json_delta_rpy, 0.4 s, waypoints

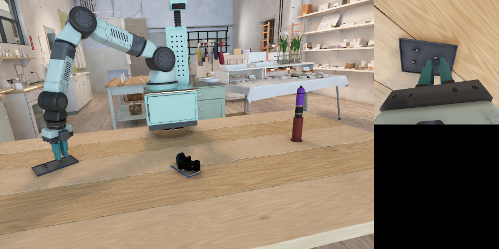R 230 -480 37, -9 -11 -99, -78 63 0, 19. Camera 1149 -133 392, -94 18 -29, 20 98 -6

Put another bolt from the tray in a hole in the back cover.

{"arm": {"position": {"x": -0.2, "y": 0.4, "z": 1.8}, "rotation": {"roll": -1.9, "pitch": 1.6, "yaw": -0.1}, "grip": 0.18}}
